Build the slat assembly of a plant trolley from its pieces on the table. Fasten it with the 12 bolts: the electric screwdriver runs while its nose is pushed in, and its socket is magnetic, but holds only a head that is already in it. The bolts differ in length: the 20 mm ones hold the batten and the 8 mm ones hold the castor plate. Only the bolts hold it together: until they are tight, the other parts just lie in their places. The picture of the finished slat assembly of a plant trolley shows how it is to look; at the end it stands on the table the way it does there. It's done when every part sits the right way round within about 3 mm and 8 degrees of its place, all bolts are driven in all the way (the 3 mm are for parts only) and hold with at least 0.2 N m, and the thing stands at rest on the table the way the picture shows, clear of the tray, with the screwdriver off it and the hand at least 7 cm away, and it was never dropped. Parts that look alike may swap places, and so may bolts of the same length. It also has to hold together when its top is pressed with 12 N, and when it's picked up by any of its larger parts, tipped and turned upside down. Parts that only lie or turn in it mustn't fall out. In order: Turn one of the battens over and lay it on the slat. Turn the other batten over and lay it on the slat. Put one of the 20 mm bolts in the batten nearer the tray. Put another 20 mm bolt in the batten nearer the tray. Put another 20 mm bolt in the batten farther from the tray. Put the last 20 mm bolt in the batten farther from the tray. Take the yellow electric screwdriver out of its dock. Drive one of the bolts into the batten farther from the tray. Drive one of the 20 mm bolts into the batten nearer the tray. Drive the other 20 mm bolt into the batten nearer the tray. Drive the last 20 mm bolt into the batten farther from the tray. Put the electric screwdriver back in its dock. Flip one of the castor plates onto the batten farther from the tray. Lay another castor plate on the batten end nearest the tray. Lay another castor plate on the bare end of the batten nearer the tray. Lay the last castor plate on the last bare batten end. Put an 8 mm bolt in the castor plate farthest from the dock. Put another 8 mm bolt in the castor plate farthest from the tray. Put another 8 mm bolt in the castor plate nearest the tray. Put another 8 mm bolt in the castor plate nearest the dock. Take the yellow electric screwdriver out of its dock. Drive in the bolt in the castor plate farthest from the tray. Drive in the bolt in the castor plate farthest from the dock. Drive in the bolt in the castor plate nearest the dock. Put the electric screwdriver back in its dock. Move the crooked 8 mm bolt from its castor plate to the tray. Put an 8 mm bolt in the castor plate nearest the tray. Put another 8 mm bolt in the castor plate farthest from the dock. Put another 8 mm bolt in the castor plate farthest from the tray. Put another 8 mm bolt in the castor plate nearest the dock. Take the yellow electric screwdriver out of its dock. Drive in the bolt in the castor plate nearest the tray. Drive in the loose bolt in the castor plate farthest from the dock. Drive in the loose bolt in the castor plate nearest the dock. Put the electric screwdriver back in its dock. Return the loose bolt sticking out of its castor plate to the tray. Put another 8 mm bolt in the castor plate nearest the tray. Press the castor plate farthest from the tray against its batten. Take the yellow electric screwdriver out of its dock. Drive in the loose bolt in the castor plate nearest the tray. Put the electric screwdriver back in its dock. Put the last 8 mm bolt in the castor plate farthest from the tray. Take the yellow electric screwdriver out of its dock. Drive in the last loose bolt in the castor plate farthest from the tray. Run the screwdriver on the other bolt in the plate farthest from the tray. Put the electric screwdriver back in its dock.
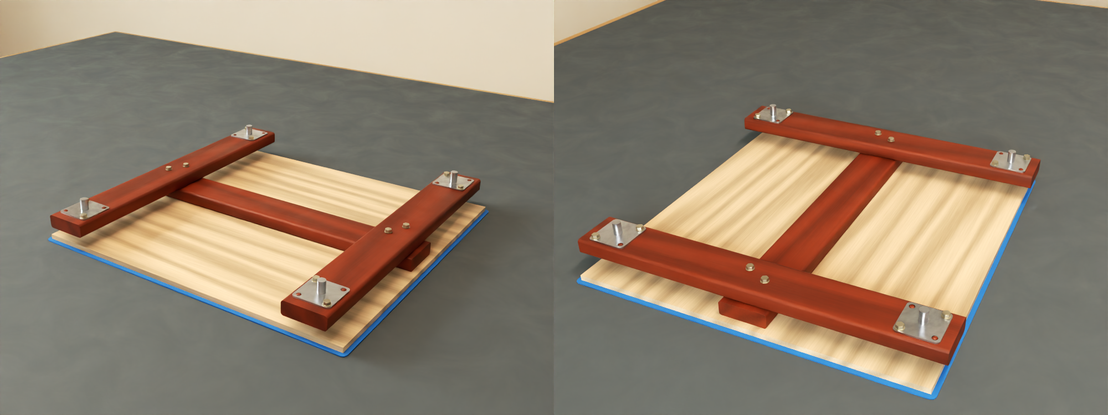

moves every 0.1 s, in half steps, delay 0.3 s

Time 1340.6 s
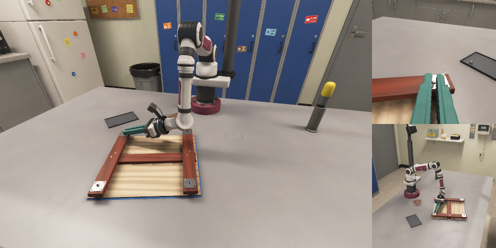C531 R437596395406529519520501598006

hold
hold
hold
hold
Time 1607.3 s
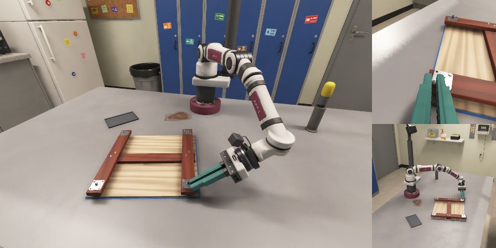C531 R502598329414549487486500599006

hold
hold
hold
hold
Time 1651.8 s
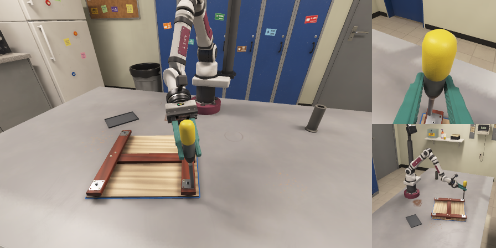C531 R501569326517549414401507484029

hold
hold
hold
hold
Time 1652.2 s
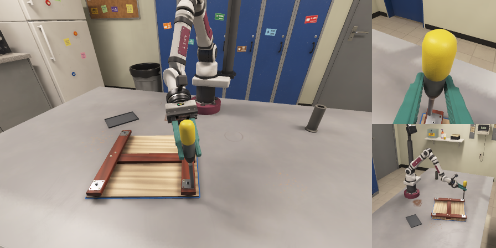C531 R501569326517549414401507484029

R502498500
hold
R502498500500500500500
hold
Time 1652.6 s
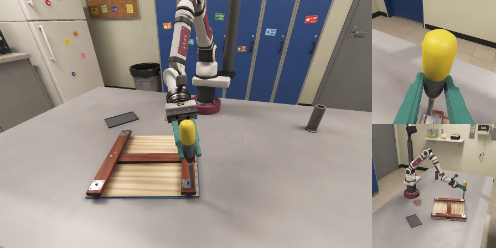C531 R501569326517549414401507484029

R502500502
hold
R502500500
R502500500500498500500
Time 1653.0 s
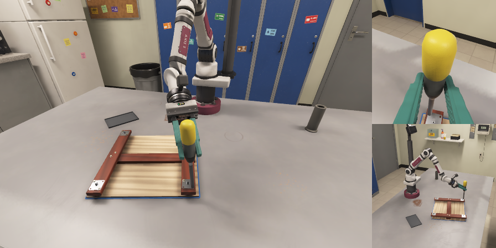C531 R502569326517549414401506485029

R502500500
R502500500500500500500
hold
hold
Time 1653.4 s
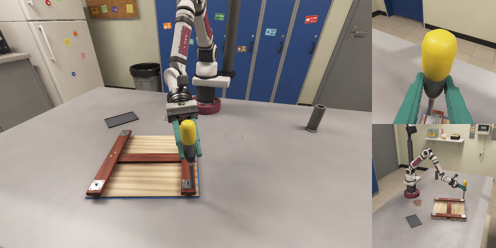C531 R502569326517549415401506484029

hold
R502500500500500500500
hold
hold
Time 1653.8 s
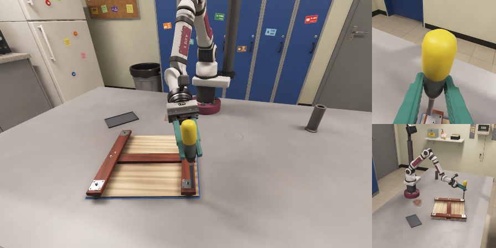C531 R502569326516549415401505484029

R500500500500500500500
R502500500
hold
R502500500
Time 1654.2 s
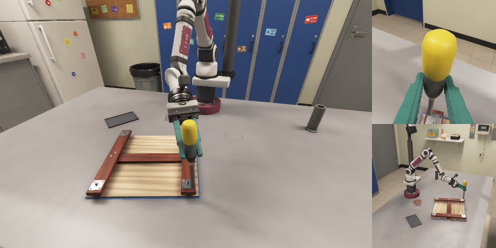C531 R502569326516549415401504484029

R502500500500500500500
R502500502
R504500502500500500500
R502502500500500500500
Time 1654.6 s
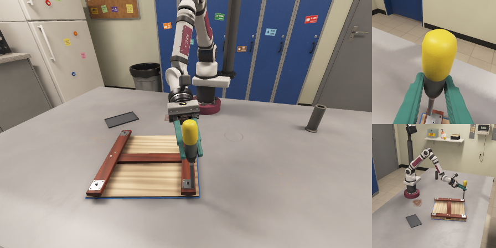C531 R502569326516550415401504484029

R502502500
R502502500
R504502500500500500500
hold
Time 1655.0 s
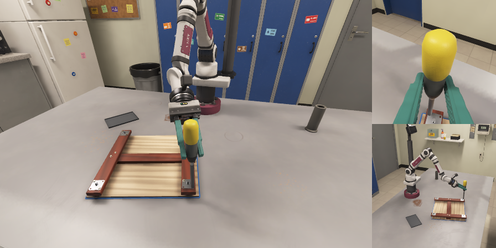C531 R503569326515549414401503484029

R502502500500500500500
R502502500
R504500500
R504500500500498500500
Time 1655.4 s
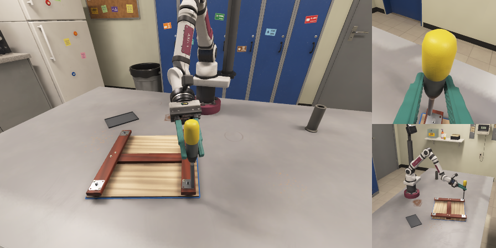C531 R503569326514550414401502484029

R504502500500498500500
hold
R502502500500500500500
R504502500
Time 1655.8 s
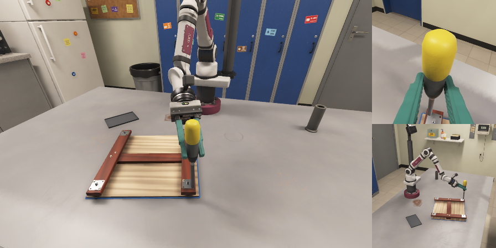C531 R503569326514550414401501484029

hold
R502502500500500500500
R502502500
hold
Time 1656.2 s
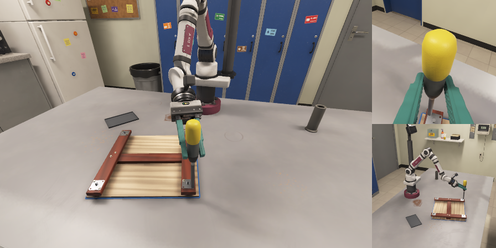C531 R504569326514550414401500484029

hold
R502502500500500500500
R502500500
R504500500500500500500
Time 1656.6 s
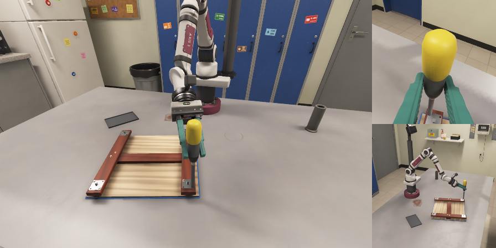C531 R504569326513550414401499484029

hold
R504500500
R504500500500500498500
R504500498
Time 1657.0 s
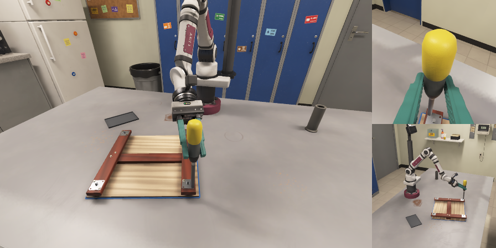C531 R504569326513550414401498484029

R504500498500500498500
hold
R504500500498500498500
hold
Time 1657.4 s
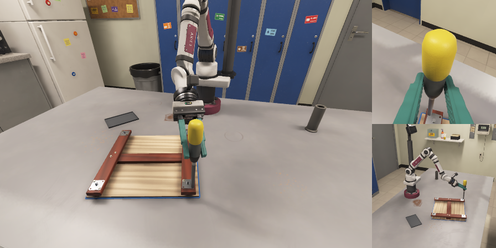C531 R504569326512551415401497484029

R504500500500500498500
hold
R504500500500500500500
hold
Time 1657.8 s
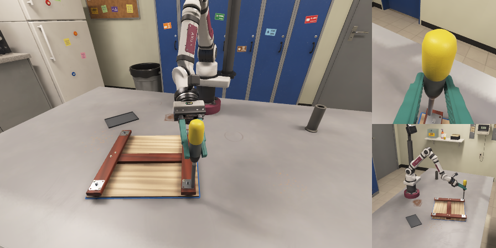C531 R505569326511550414401496485029

hold
hold
R502500502
hold
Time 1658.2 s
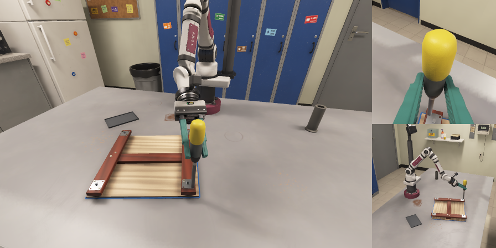C531 R505569326511551414401495485029

R502500500500498498500
hold
R502502500500500498500
hold
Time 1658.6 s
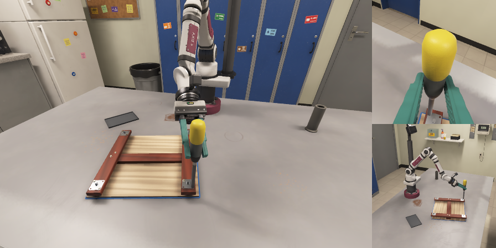C531 R505569326511550414401495484029

hold
hold
hold
hold
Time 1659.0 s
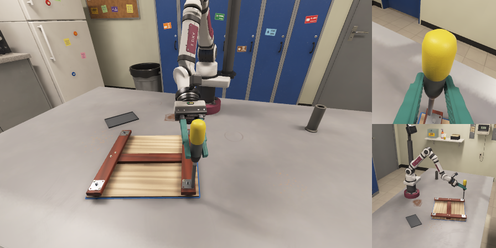C531 R505569326511550414401494484029

hold
hold
hold
hold
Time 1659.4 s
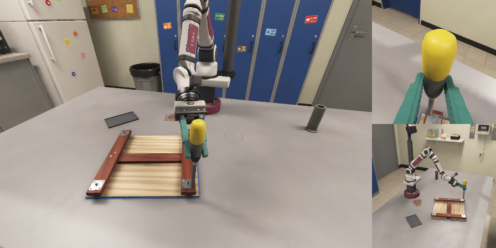C531 R505569326511550414401494484029

hold
hold
hold
hold
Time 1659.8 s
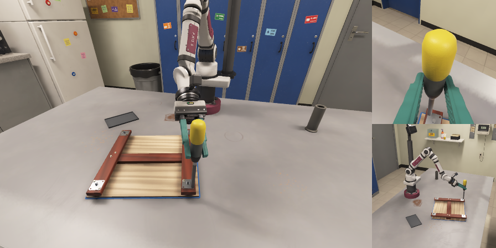C531 R505569326511550414401494484029

hold
hold
hold
hold
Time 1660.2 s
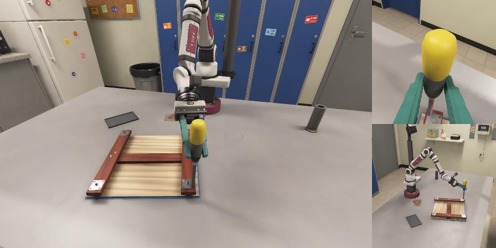C531 R505569326511550414401494484029

hold
hold
hold
hold
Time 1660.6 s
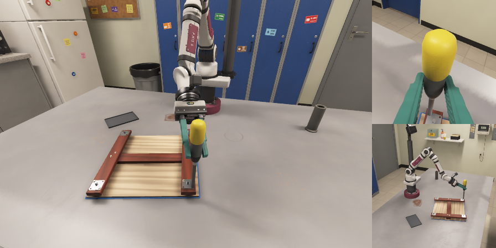C531 R505569326511550414401494484029

hold
hold
hold
hold
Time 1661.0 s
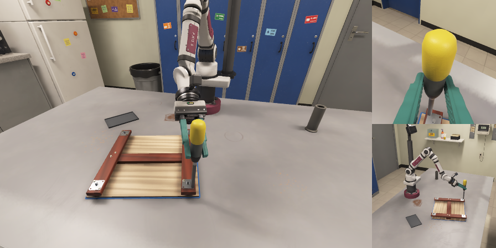C531 R505569326511550414401494484029

hold
hold
hold
hold
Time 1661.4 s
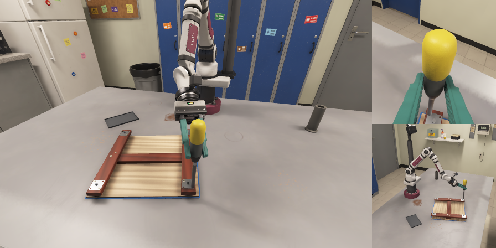C531 R505569326511550414401494484029

hold
hold
hold
hold
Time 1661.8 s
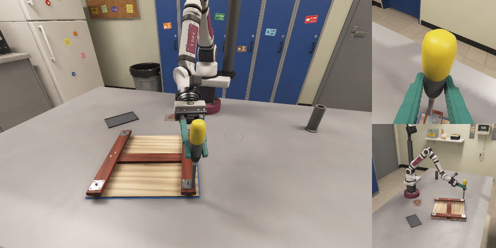C531 R505569326511550414401494484029

hold
hold
hold
hold
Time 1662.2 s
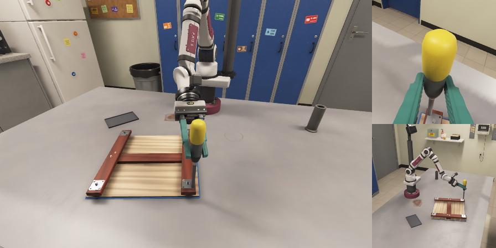C531 R505569326511550414401494484029

hold
hold
hold
hold
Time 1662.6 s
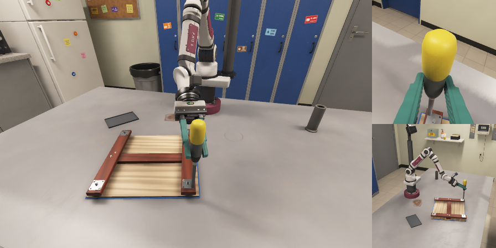C531 R505569326511550414401494484029

hold
hold
hold
hold
